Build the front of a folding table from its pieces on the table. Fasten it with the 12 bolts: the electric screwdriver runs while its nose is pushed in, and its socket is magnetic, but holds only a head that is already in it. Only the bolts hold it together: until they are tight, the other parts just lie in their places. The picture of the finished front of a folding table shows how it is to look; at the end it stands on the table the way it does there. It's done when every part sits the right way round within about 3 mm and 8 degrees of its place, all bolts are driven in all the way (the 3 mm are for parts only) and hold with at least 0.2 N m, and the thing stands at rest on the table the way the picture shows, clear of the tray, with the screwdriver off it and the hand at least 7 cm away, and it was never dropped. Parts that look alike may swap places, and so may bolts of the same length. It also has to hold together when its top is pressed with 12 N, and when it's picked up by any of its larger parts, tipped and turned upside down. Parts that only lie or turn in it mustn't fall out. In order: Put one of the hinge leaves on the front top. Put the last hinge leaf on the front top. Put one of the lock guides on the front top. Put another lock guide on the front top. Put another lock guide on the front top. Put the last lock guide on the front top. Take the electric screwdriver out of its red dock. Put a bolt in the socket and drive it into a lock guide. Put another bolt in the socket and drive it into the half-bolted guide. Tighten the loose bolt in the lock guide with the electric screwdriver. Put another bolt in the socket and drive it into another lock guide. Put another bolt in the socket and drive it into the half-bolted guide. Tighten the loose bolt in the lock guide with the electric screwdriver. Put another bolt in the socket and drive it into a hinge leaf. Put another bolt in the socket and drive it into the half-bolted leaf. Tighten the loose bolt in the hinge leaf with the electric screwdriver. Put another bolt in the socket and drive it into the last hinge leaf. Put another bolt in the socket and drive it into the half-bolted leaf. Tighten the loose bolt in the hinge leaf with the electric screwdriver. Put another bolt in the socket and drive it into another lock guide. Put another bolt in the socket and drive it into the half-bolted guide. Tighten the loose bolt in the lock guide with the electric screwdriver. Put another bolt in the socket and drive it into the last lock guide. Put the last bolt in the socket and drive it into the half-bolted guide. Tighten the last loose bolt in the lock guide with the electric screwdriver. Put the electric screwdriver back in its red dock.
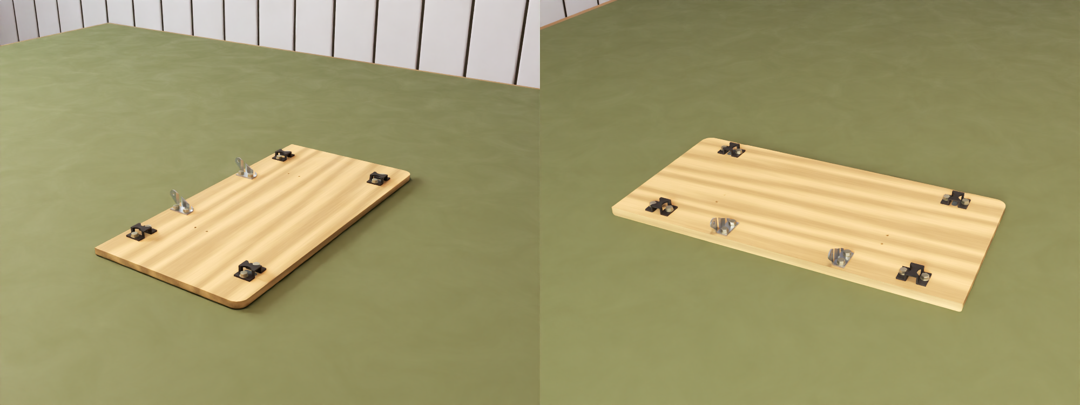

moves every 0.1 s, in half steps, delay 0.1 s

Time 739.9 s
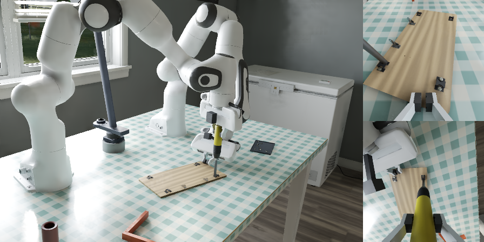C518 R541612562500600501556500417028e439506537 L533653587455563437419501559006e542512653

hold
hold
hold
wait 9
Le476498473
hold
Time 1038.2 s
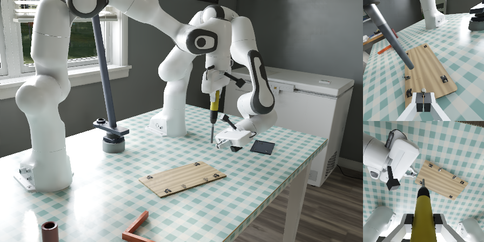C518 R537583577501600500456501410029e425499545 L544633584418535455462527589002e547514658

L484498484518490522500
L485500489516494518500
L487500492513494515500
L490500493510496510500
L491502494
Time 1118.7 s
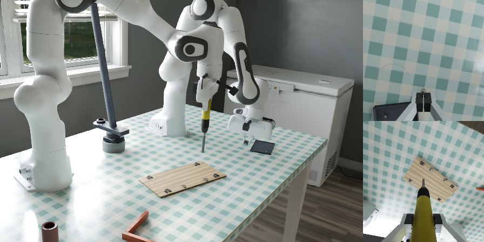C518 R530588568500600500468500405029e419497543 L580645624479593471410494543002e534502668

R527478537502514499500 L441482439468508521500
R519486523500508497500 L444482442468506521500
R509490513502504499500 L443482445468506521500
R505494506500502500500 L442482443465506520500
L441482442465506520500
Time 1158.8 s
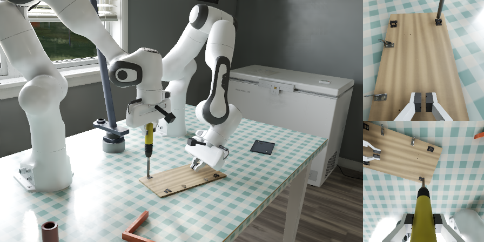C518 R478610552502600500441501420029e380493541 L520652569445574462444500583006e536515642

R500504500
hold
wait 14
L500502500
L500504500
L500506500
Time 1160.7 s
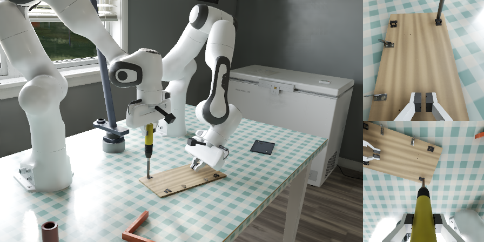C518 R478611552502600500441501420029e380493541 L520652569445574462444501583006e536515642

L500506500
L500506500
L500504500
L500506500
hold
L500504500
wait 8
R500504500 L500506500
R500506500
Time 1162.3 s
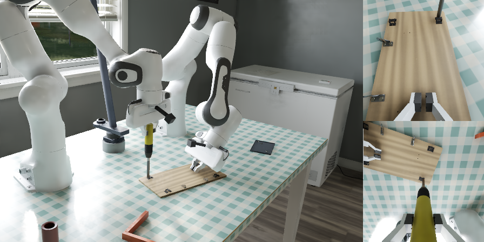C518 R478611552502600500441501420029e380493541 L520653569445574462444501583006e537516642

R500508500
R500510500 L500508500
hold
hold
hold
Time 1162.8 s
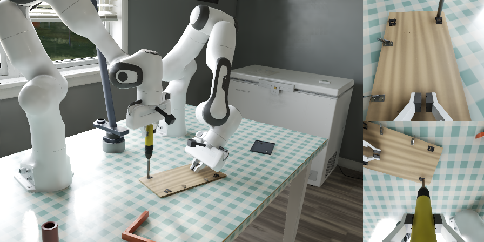C518 R478611552501600500441501420029e381493542 L520653569445574462444501583006e537516642

hold
hold
hold
hold
hold
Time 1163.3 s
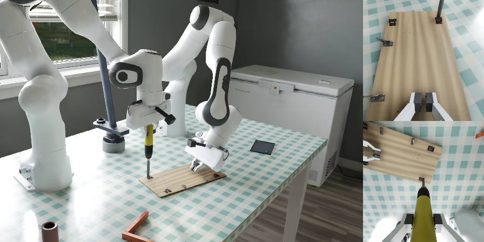C518 R478611552501600500441501420029e381493542 L520653569445574462444501583006e537516642

hold
hold
hold
hold
hold
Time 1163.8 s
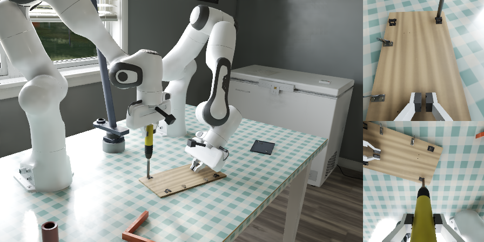C518 R478611552501600500441501420029e381493542 L520653569445574462444501583006e537516642

hold
R499502498
R499498498
R500498500
hold
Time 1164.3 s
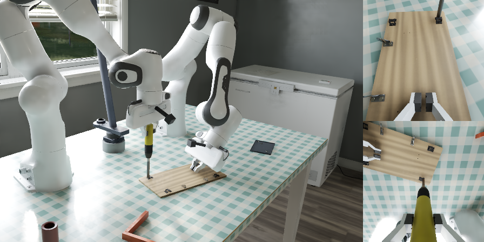C518 R478611552502600500441501420029e381493541 L520653569445574462444501583006e537516642

hold
R500500500
hold
hold
hold
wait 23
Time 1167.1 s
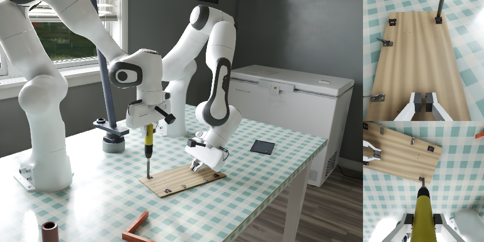C518 R478611552502600500441501420029e381493542 L520653569445574462444501583006e537516642

hold
hold
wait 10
R500498500 L500510500
R500492500 L500512500
R500484500
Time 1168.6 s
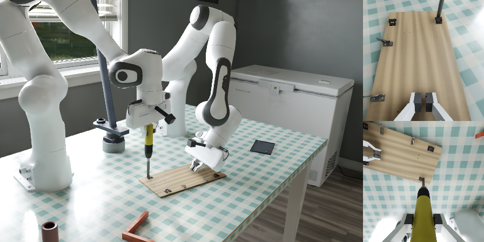C518 R478611552502600500441501420029e381493542 L520653569445574462444501583006e537516642

R500478500
R500474500
R502470499
R502466499
R500466500 L500508500
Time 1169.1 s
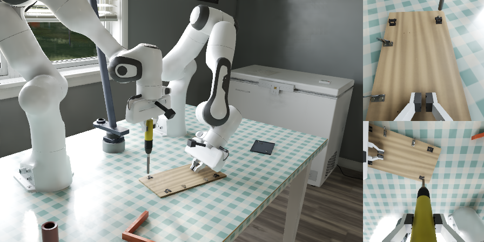C518 R478606552502600500441501420029e376494541 L520653569445574462444501583006e537516642

R501468502 L502502499
R501474502 L502494499
R501482502 L507482503500502497500
L517472513496510491500
R500496500 L532472524494516485504
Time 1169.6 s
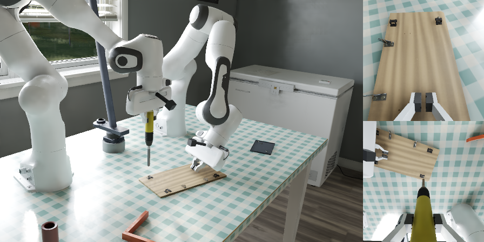C518 R478599552502600500441501420029e371495541 L521652570445575463445501583006e536515643

L548478537492522479500
R500498500 L560484546491526477500
L565488549492528476500
L565492549492528476500
L565494549492528476500
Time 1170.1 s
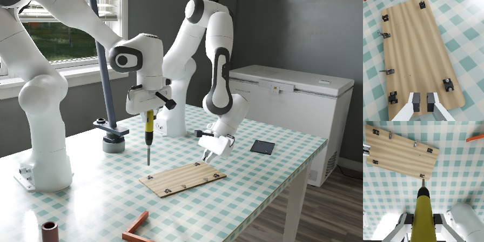C518 R478598552502600500441501420029e370495541 L534646579452582468464516592010e531508650

L566496551494528477500
L565496549496530478500
L567498548496530478500
L567500548496530478500
L567500548498530480500
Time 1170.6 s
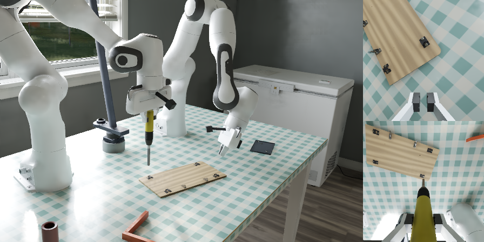C518 R478598552502600500441501420029e370495541 L551645593463589475495526597010e530504656

L565500547498530480500
L567502548498530480500
L565502547500532480500
L567502548500532480500
L564504548502532482500
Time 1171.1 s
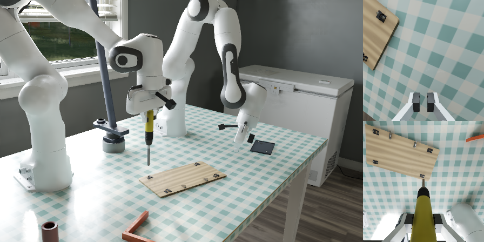C518 R478598552502600500441501420029e370495541 L568645606473595482528526593010e532504660

L563504551502530482500
L564504548502532482500
L565504549503532483500
L565506549506532484500
L568506550504532482500
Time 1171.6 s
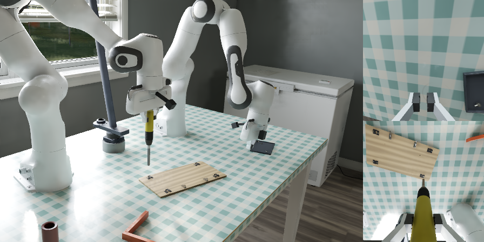C518 R478598552502600500441501420029e370495541 L585646619485598490558517579010e536505663

L568506550506532484500
L562508549507532485500
L556508544505528487500
L545512535505522489500
L532514521504516492500
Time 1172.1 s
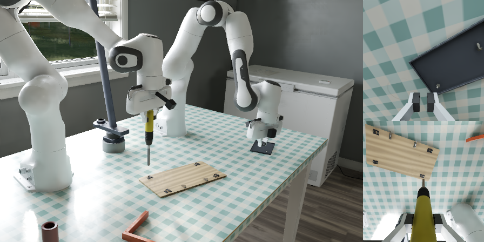C518 R478598552502600500441501420029e370495541 L602648632496600497581504559010e541507664

L518514512504510495500
L508510504
L502506499
L499504498500500500500
hold
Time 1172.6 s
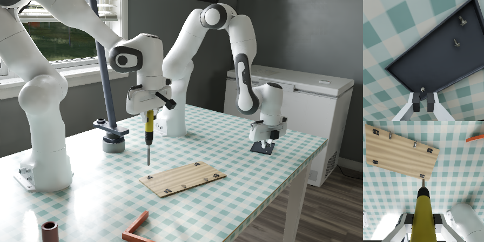C518 R478598552502600500441501420029e370495541 L607651635500600500585500552010e545510663

hold
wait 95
L500504500
L500520500
L500530500
L498524501
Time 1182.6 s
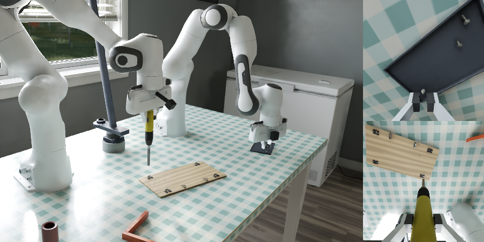C518 R478598552502600500441501420029e370495541 L607653635500600500585500552010e546511663

hold
L500500500
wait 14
L500500500500500500496
hold
hold
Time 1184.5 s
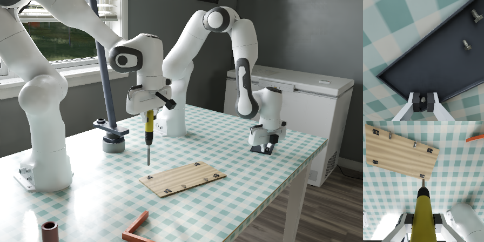C518 R478598552502600500441501420029e370495541 L607656635500600500585500552010e548513662

L500500500500500500497
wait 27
L500498500
L500496500
L500492500
L500488503
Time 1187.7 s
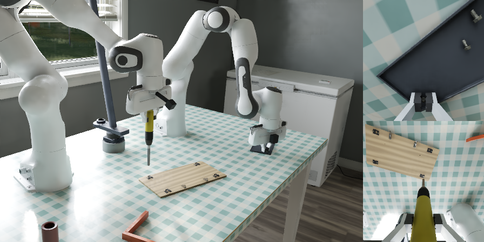C518 R478598552502600500441501420029e370495541 L607655635500600500585500552006e547512662

L497486510
L491490521
L490496527
L494504519
L497510510
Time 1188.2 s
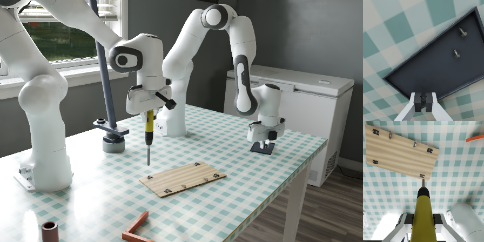C518 R478598552502600500441501420029e370495541 L605653638500600500585500552006e545510664

L500510503
hold
L500502500
hold
hold
hold
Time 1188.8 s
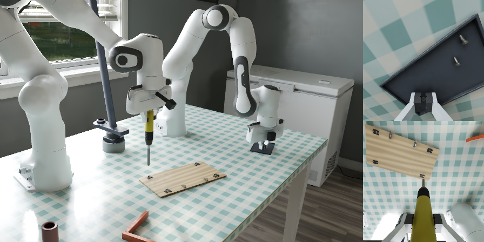C518 R478598552502600500441501420029e370495541 L605655640500600500585500552006e546511664

hold
hold
L500504500
L500508500
hold
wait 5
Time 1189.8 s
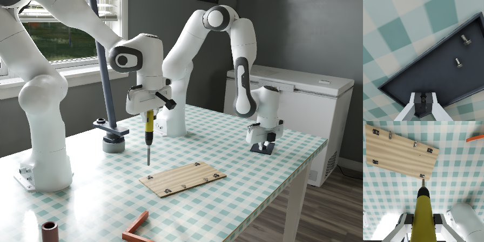C518 R478598552502600500441501420029e370495541 L605656640500600500585500552006e547511664

L500500500500500500506
hold
hold
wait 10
L500496500
L502490499
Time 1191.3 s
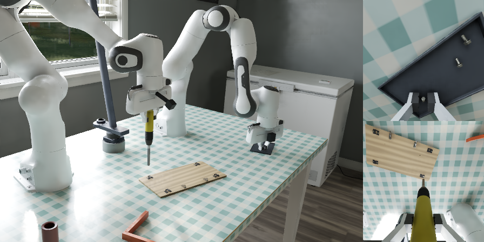C518 R478598552502600500441501420029e370495541 L605656640500600500585500552012e547511664

L503484498
L504482492
L508486484
L512492479500500500496
L511496485
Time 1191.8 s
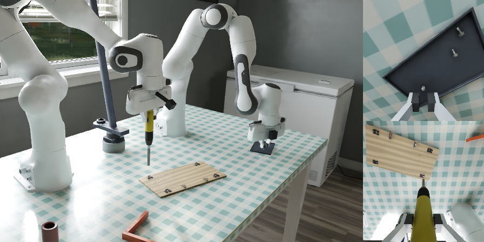C518 R478598552502600500441501420029e370495541 L606652637500600500585500552012e545510664

L506500491
L502500496500500500504
hold
hold
hold
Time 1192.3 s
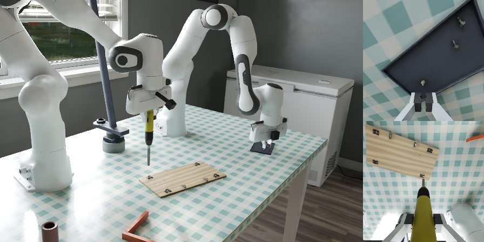C518 R478598552502600500441501420029e370495541 L607652636500600500585500552006e545510664

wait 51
L500508500
L500518500500502500500
L499526498500504500500
L502518499
L500508500
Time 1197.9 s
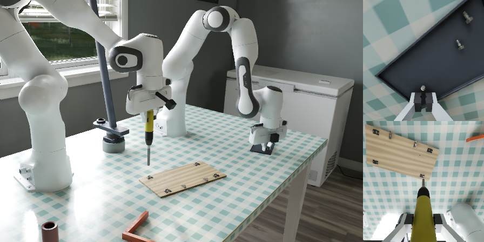C518 R478598552502600500441501420029e370495541 L607655635500600500586500551006e547512663

hold
hold
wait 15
L500502500500500500497
hold
hold
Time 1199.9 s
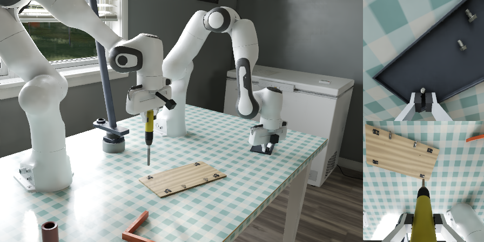C518 R478598552502600500441501420029e370495541 L607656636500600500586500551002e548513662

hold
hold
L500500500500500500497
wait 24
L500498500
R504498502 L500496500
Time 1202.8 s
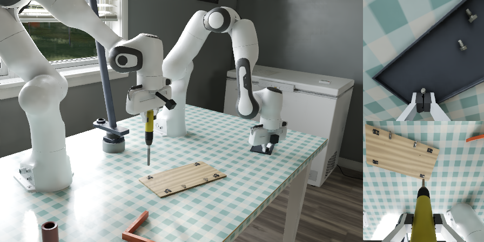C518 R478598552502600500441501420029e370495541 L607656636500600500586500551002e548513662

R510496503 L499490498
R520494508500502500500 L496484498498496504500
R534490513500504500500 L491478494497492507500
R551486520500504500500 L482476486494486512500
R567480525500504500500 L471474474493480517500
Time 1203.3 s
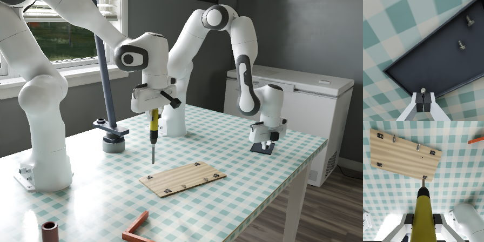C518 R483597554501600500439500421029e375494542 L606652635497600498584503554002e546511664

R579478532500506500500 L463476470491474521500
R587476536502508499500 L455480465492472523500
R590476536502508499500 L453482465493472525500
R590474536500506497500 L452482461494472526500
R587472539499506498500 L453484462495472528500
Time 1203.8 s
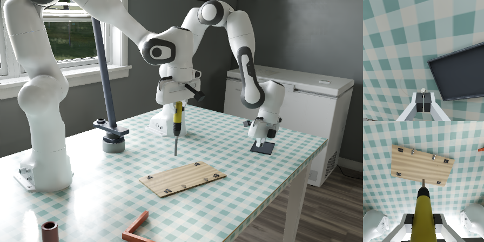C518 R502592562501600500435500424029e395492544 L596647627482598489568521570002e542507667

R587472539500508497500 L454486464495472528500
R588474540502508499500 L454486464498472528500
R587478539502506499500 L454486464498474528500
R576480534500504500500 L455488461499476530500
R563484526499504498500 L455488461499474530500
